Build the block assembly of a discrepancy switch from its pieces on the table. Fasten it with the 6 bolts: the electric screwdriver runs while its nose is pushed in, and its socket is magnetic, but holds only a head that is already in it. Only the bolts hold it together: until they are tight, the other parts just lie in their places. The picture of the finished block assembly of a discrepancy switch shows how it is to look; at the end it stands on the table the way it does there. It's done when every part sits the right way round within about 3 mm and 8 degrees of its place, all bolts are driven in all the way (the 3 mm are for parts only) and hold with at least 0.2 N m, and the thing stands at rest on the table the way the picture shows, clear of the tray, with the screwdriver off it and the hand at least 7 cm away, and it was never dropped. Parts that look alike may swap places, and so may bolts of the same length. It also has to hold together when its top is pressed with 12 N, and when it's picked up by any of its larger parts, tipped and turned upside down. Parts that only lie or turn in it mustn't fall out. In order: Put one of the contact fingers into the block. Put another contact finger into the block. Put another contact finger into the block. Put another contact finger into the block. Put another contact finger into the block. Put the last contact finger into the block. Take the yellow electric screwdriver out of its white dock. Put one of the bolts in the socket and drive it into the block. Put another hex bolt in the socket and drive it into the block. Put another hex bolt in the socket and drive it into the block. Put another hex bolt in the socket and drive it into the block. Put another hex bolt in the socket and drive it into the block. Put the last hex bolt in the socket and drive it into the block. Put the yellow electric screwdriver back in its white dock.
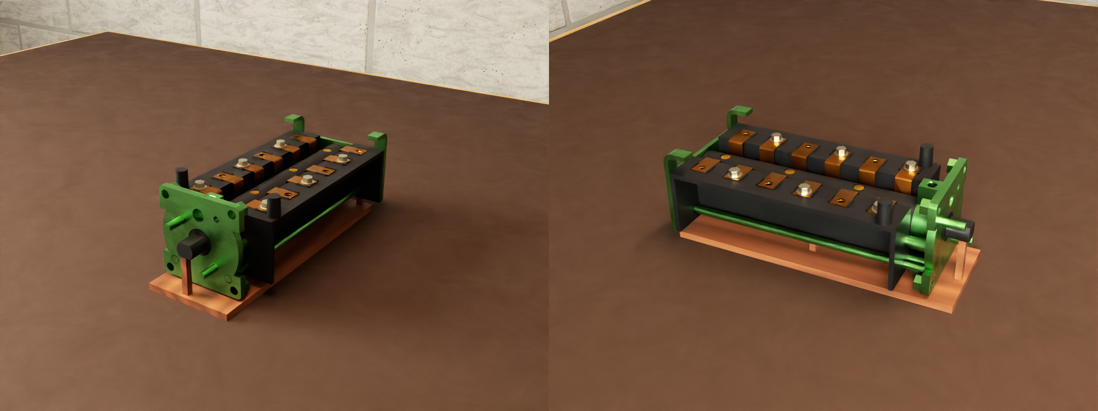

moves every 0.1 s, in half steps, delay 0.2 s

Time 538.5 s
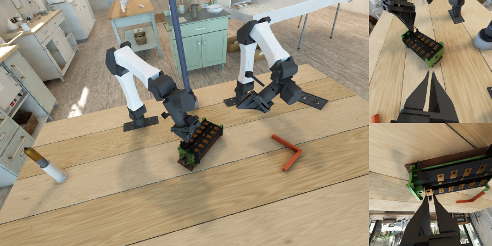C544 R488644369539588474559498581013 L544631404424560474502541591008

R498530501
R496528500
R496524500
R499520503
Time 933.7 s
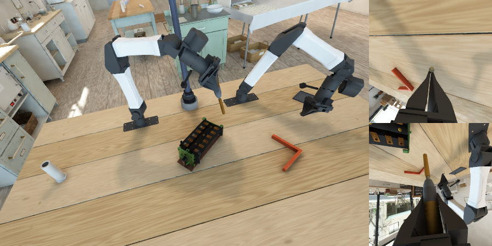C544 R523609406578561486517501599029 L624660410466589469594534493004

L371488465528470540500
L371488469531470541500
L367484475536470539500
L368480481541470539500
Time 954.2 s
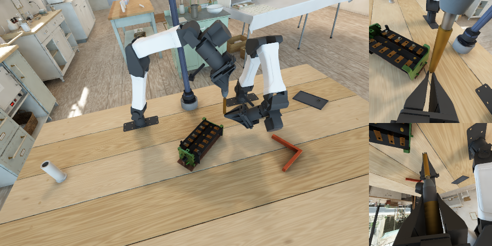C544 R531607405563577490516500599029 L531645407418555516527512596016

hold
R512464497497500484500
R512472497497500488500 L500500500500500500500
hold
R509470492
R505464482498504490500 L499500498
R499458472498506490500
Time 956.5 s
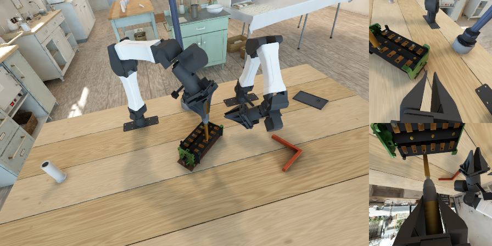C544 R508612372556577469549500587029 L531645407418555517527512595016

hold
hold
hold
hold
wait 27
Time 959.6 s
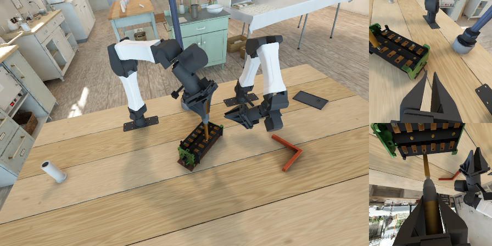C544 R507612372556577469549500587029 L531645407418555517527512595016

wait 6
R510476493493500490500
R513484494494500492500
R512488493495500493500
R511486491
R511486491
hold
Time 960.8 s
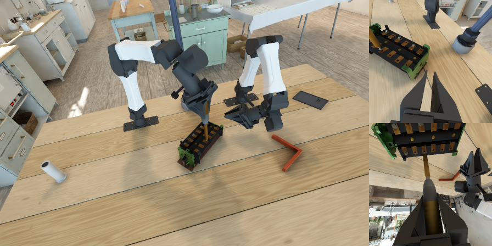C544 R507613372555578470549500587029 L531645407418555517527512595016

hold
hold
hold
hold
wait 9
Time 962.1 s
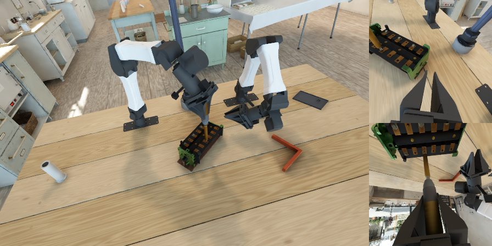C544 R507614372555578470549500587029 L531645407418555517527512595016

hold
hold
hold
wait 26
R512484493494500492500
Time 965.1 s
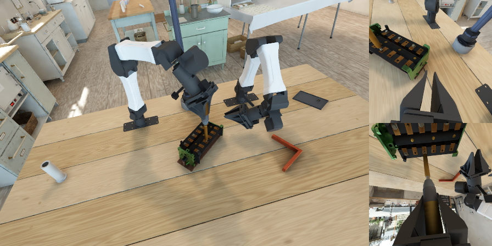C544 R507614372555578470549500587029 L531645407418555517527512595016

R514488492495500493500
R513490490
R512488488497500493500
R513488490497500493500
R512492493498500494500
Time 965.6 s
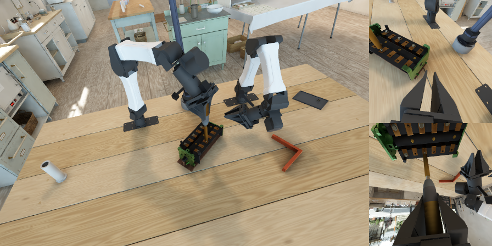C544 R508615372554579470549500587029 L531645407418555517527512595016

R510492493496500495500
R508492494497500497500
R506494493498500496500
R504498494499500498500
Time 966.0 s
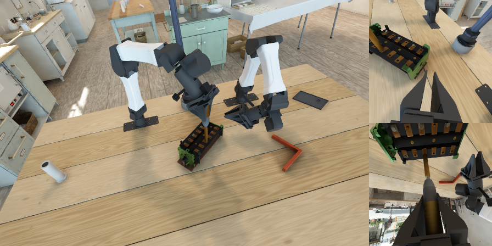C544 R508617372553580471548499587029 L531645407418555517527512595016

R506498498
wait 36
R503500497497502499500
R499506498499502503500
R495514498502502504500
R490522502503500507500
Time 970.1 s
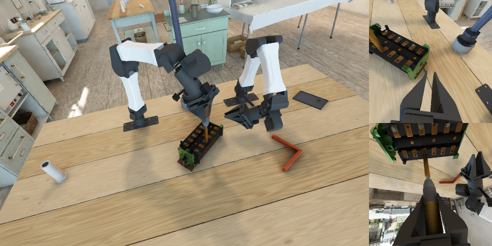C544 R508617372553580471549500587029 L531645407418555517527512595016

R488530507505500511500
R485536505506502515500
R479542502507502517500
R477550501508502518500
R475558507510500522500
R471562508510500524500
R467566510512500528500
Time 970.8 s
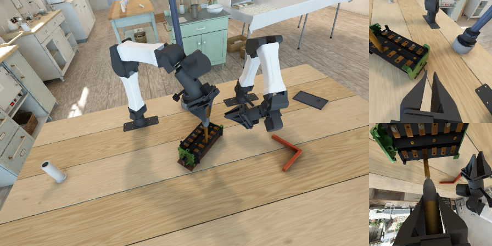C544 R508618372552580471549500587029 L531645407418555517527512595016

R464570513
R463574514513502529500
R460576513514502531500
R458578514516502532500
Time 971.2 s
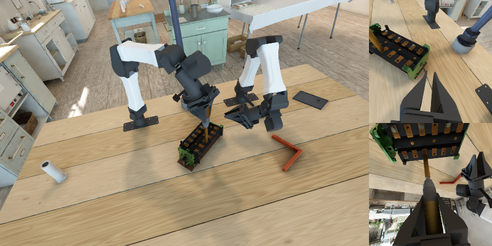C544 R508618372552580471549500587029 L531645407418555517527512595016

R455580517517502534500
R452584525520500535500
R449586529522500536500
R449588533523500538500
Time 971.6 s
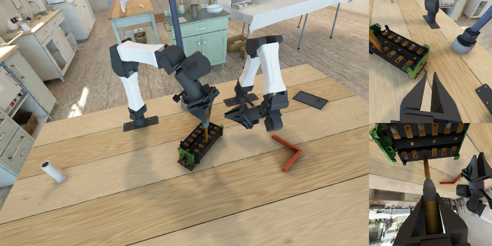C544 R508619372552580471549500587029 L531645407418555517527512595016

R448588531
R447588529
hold
R447588529
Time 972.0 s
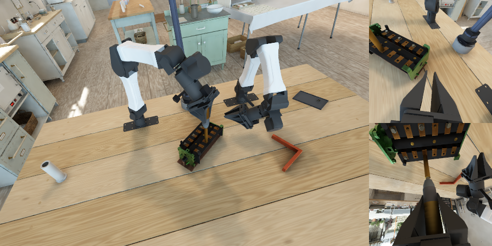C544 R508619372552580471549500587029 L531645407418555517527512595016

hold
hold
hold
hold
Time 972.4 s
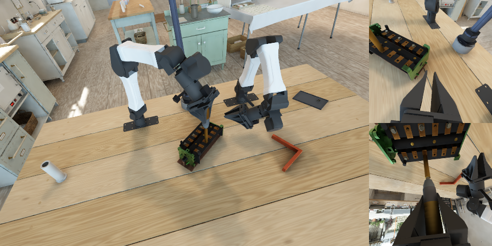C544 R508619372552580471549500587029 L531645407418555517527512595016

hold
hold
hold
hold
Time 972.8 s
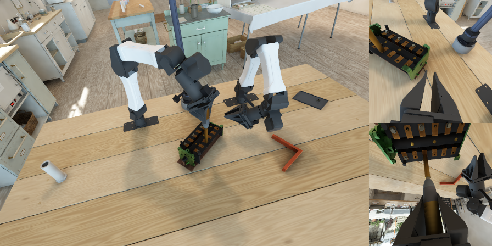C544 R508619372552580471549500587029 L531645407418555517527512595016

hold
hold
hold
hold
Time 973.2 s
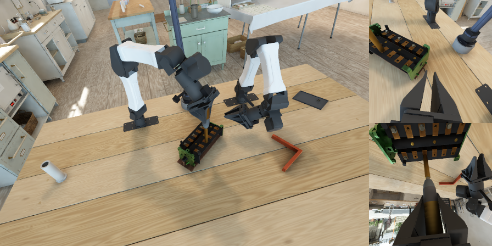C544 R508619372552580471548500588029 L531645407418555517527512595016

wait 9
R451580528522504536500
R465560520518504527500
R479536511512502517500
R488516507507502510500
R497502503503502503500
R501490497499502498500
R508478494495500493500
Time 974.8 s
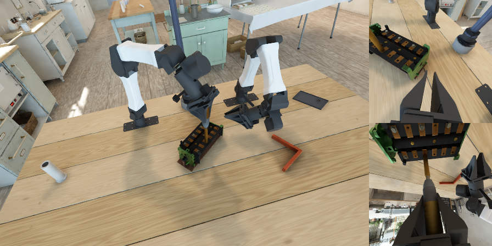C544 R508618372553580471549500587029 L531645407418555517527512595016

R510468489493502488500
R518458490491500484500
R521446489488500481500
R526436484485500476500
R527424482484502472500
R531416482481500471500
R531414480
R531416480
R525428483486500478500
R513448490493500488500
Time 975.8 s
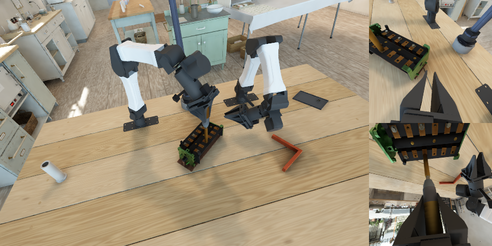C544 R508616372554579470549500587029 L531645407418555517527512595016

R506462498498500496500
R501482502501500502500
hold
hold
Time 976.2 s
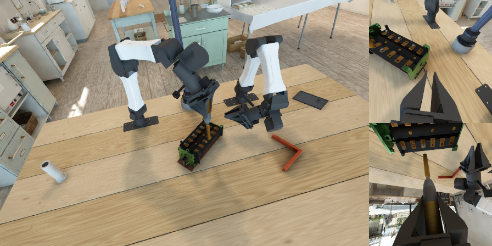C544 R509611371556576469549500587029 L531645407418555517527512595016

hold
hold
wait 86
L500500500500500500505
L505500496
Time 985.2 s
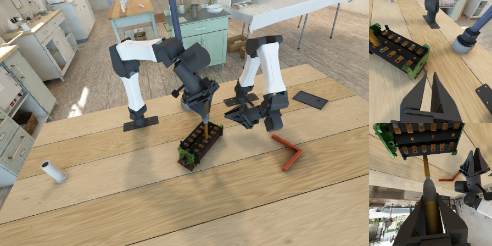C544 R508612372554579471549500587029 L531645407418555517527512595016

L508502494499500498500
L522506481496498495500
L541508465490494491500
L567512449485492487500
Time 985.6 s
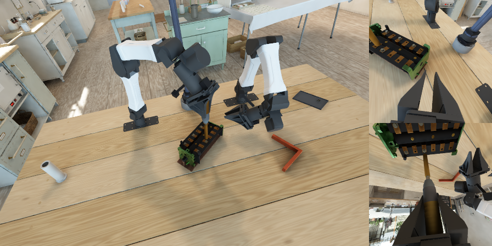C544 R508612372554579471549500587029 L532645406418555516527512595021

L589512439481490482500
L606514438480490478500
L616516441479490476500
L623518451481490476500
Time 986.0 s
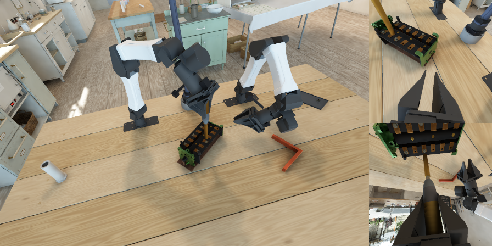C544 R508612372554579471549500587029 L545647397423564505524520595021

L627516460483490475500
L630514472487490475500
L631512480489490474500
L635512489489490474500
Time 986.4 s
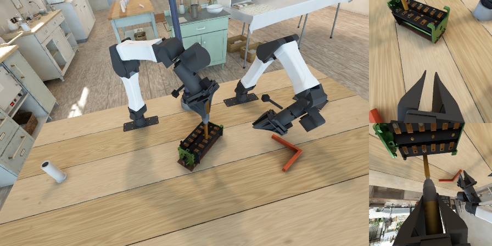C544 R508612372553579471549500587029 L566650389433574494522527594021

L634510496491490475500
L635510504493490475500
L633510514496490476500
L632510523498492475500
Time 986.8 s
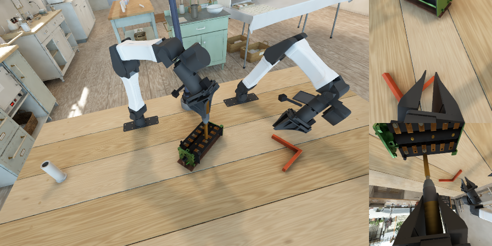C544 R508612372554579471549500587029 L589651388446583485520530593021

L631510530500492476500
L630510537500492476500
L627510545502492475500
L622510556503490477500
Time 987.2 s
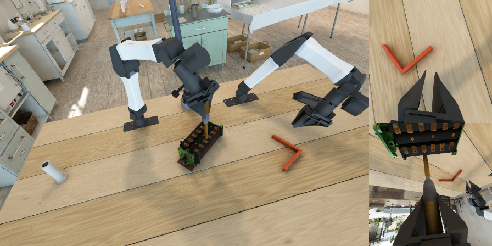C544 R508612372554579471549500587029 L611653392460590481520529594021

L619508564506490478500
L615508574506492480500
L611506580508492479500
L605504585509492481500
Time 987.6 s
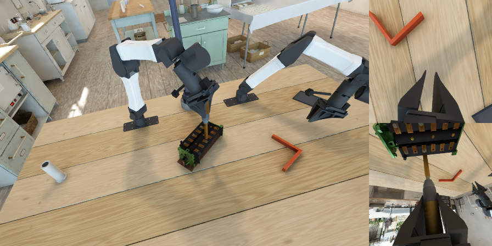C544 R508612372553579471549500587029 L632654401474595481519524595021

L600500589509492481500
L594500596512492482500
L588500601512490482500
L583498606513490484500
